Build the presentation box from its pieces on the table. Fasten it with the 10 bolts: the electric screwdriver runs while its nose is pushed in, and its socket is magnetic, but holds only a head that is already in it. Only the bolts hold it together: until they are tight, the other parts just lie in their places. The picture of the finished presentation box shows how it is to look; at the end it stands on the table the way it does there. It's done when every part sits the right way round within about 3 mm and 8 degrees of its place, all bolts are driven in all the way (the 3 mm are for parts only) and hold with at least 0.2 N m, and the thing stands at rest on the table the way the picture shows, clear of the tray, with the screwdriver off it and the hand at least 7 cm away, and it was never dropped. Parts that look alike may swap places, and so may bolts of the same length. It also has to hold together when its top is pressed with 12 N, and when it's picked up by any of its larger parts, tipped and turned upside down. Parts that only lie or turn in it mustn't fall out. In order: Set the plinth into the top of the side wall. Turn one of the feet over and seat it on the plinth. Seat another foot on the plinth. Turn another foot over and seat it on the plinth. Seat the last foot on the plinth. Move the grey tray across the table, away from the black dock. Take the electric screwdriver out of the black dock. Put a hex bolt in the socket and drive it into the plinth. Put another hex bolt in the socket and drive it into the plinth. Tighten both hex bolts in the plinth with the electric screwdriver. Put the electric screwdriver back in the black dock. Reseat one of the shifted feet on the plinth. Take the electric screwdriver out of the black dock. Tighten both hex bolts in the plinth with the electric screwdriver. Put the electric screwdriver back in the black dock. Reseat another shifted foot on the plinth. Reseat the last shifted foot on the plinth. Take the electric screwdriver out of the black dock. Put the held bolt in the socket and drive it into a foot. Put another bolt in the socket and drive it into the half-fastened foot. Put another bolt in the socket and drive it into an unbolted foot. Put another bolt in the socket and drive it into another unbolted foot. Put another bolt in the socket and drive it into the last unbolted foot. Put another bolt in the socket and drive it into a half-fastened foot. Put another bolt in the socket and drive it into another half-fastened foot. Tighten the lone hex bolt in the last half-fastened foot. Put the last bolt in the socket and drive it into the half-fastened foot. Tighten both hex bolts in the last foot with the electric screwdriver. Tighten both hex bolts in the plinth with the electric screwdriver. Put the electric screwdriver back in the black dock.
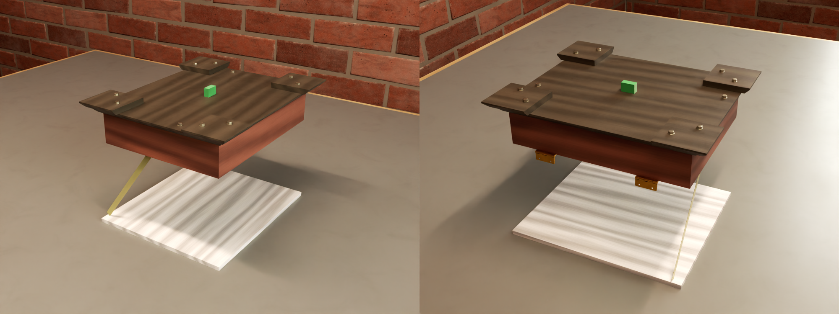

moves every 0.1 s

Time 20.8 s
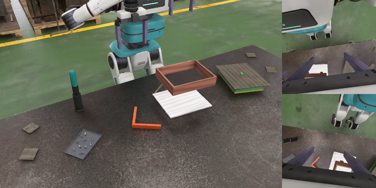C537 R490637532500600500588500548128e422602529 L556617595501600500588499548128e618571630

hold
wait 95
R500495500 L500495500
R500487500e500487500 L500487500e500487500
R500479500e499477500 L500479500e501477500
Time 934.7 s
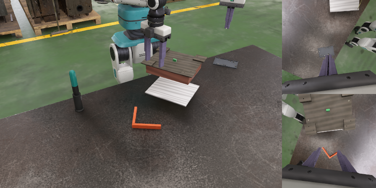C537 R515637488500600501570500429070e457575536 L626640599500600501409500542002e632593671

R501500500 L500500501
R500500500 L500500500
hold
hold
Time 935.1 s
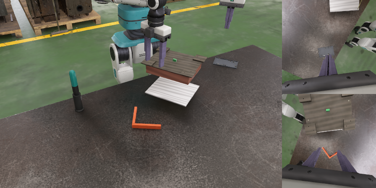C537 R515637488500600501570500429070e457575536 L626640599500600501409500542002e632593671

R500500500500500500490
R497500500
R493500499
R483501498
R473501498
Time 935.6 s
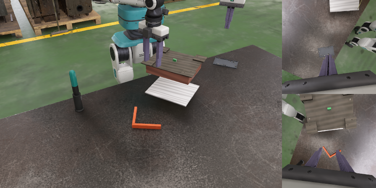C537 R511638488500600500570500429060e453575536 L626640599500600501409500542002e632593671

R462501499
R454501501
R451502501
R452502500
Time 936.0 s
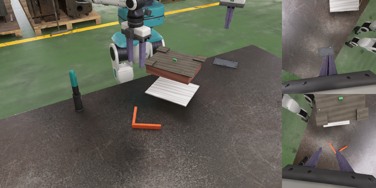C537 R492638488500600500570500429060e434575536 L626640599500600501409500542002e632593671

R454501499
R455501500
R455501500
R454502499
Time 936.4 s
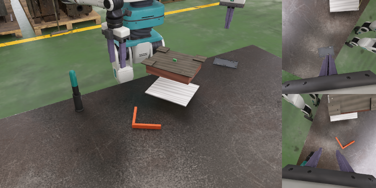C537 R472639488500600500570500429060e418576540 L626640599500600501409500542002e632593671

R454502499
R455503500
R456502501
R456501501e475500516
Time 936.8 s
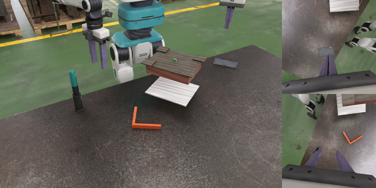C537 R452640488500600500570500429060e405578547 L626640599500600501409500542002e632593671

R455500500
R453499500
R456499499
R462500499
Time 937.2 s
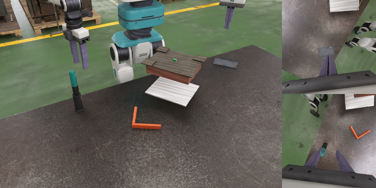C537 R432639488501600500570500429060e396579553 L626640599500600501409500542002e632592671

R472501500
R481501500
R490501500
hold
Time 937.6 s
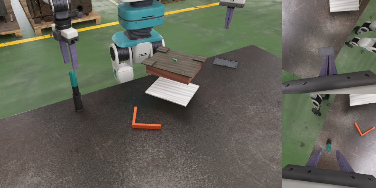C537 R423640488500600501570500429060e393580556 L626640599500600501409500542002e632592671

R500500500
hold
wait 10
R500501500
R499503500
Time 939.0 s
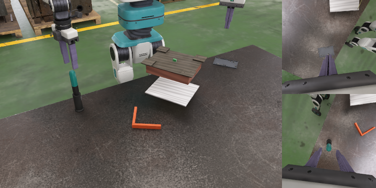C537 R423640488500600500570500429060e393580556 L626640599500600501409500542002e632592671

R499507500
R499514499
R500520499
R499525499499501500500
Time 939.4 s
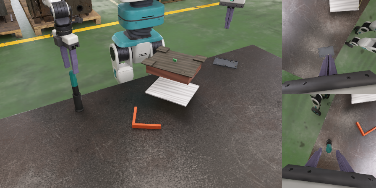C537 R422647487500600501570500429060e392582556 L626640599500600501409500542002e632592671

R499528499499503500500
R499531499500506500500
R500533500500508500500
R500532501500508500500
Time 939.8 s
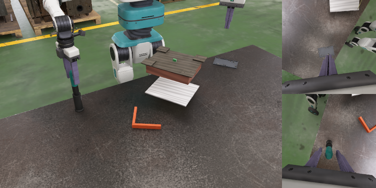C537 R422661487500600500563501422060e392585556 L626640599500600501409500542002e632592671

R500528501499508500500
R500523500499506500500
R500518500500504500500
R500511500e501499499
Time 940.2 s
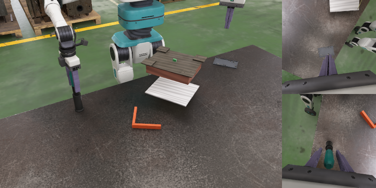C537 R422671487499600500556501417060e393588555 L626640599500600501409500542002e632592671

R500506500
hold
hold
R500499500500500500460
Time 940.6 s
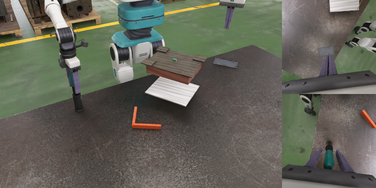C537 R422672487499600500557501417060e394587555 L626640599500600501409500542002e632592671

R500499500500500500460
R500500500500500500460
R500500500500500500460
R500500500500500500490
R500500500500500500490
R500500500500500500490
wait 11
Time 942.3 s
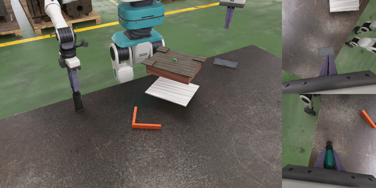C537 R422672487499600500556500417027e394587555 L626640599500600501409500542002e632592671

R500496500
R500491500
R501479500
R501467501
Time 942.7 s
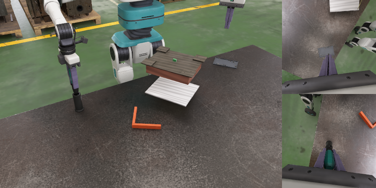C537 R422665487499600500556500417027e393586555 L626640599500600501409500542002e632592671

R501458500
R500454498
R500454498500500500500
R500458499
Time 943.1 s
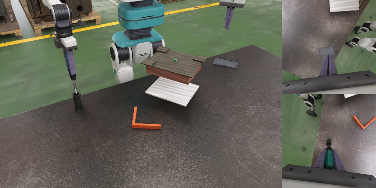C537 R422646487500600500556500417027e392582556 L626640599500600501409500542002e632592671

R500467500
R500477501
R501480501
R501478501
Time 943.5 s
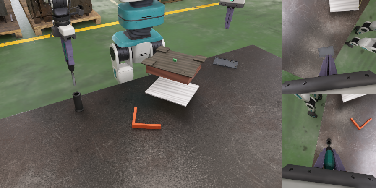C537 R422635487500600500556500417027e393580556 L626640599500600501409500542002e632592671

R501470501e504489498
R501460500
R500457500
R500461500
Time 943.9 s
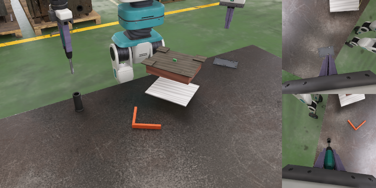C537 R422618487500600500556500417027e395574555 L626640599500600501409500542002e632593671

R500471500
R500482501
R500492501
R500497500
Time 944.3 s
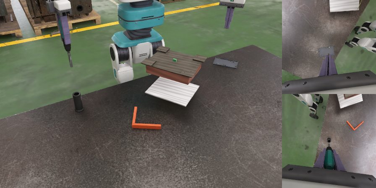C537 R422612487500600500556500417027e397571553 L626640599500600501409500542002e632593671

hold
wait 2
B500500502
R505499498500499500500 L502500505500499500500 B500500513
R517499493500497500500 L505500514500497500500 B500500530
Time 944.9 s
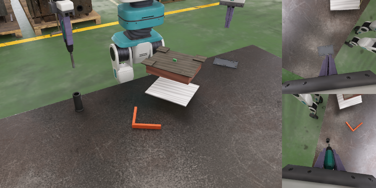C537 R428612485500600500560500420027e399571552 L627640604501600501408500539002e632593673

R532499488500495500500 L509500524500495500500 B500500546
R539498488500494501500 L509501529500494501500 B500500557
R533498492499494501500 L506501526500494501500 B500500560
R519499496 L502500517 B500500557
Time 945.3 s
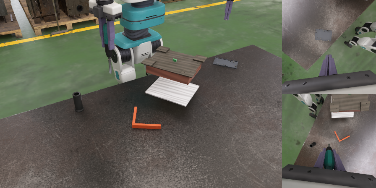C537 R473612473499600500578501438027e428569533 L635640639500600501401500514002e622589707

R502499499 L499499504 B500500547
R485499501500502499500 L499499489500502500500 B500500532
R470500502500505499500 L499500476500505500500 B500500514
R461500503500506499500 L498500470501506500500
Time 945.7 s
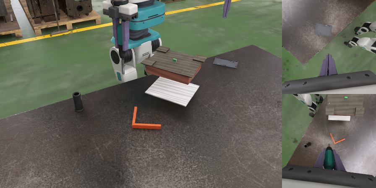C537 R479612472500600499580500440027e436570527 L635640644499600501401499511002e617590716

R464499504501506500500 L498499472501506499500
R477499504501504500500 L499499482500504499500
R491499502 L500501493
R498498501 L501501499
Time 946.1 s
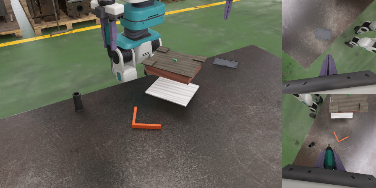C537 R470612473500600500577500436027e428572530 L635640637500600501401500516002e621593707

R499498500 L500500500
R499499500
L500500500
hold
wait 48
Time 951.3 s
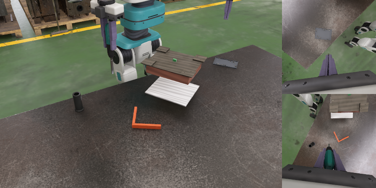C537 R470612473500600500577500436027e428572530 L635640637500600501401500515002e621593707

R502499503500501500500
R505499507500503500500
R511500514500506500500
R517502523500509500500
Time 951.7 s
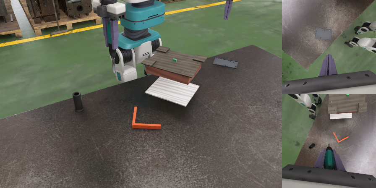C537 R472612477500600500574500433027e427572530 L635640637500600501401500515002e621593707

R521503530500513500500
R524503534501515500500
R526503537501516499500
R526503539501516499500
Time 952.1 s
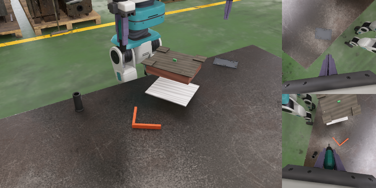C537 R482614491500600499558500418027e425574531 L635640637500600501401500515002e621593707

R525502540501516500500
R526502540501517500500e504496499
R528503540501517499500
R528503540501516499500
